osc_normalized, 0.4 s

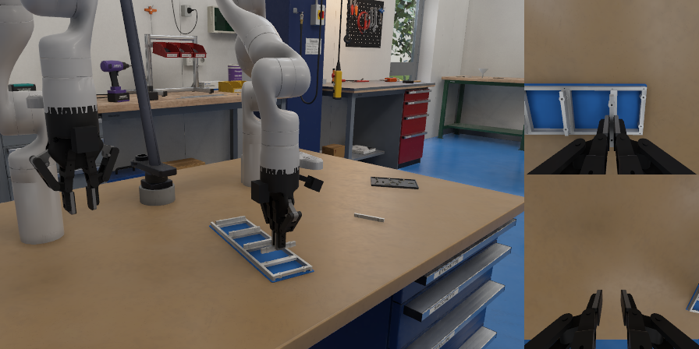R 400 -350 186, 0 0 -100, 0 100 0, 26. L 520 -17 61, 0 1 -100, 97 -24 0, 4. Camera 1093 -584 408, -71 65 -26, 67 74 1

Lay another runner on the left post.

[0.000, 0.000, 0.000, 0.000, 0.000, 0.000, 0.39, -0.001, -0.003, -0.090, 0.000, 0.000, 0.000, 1.00]
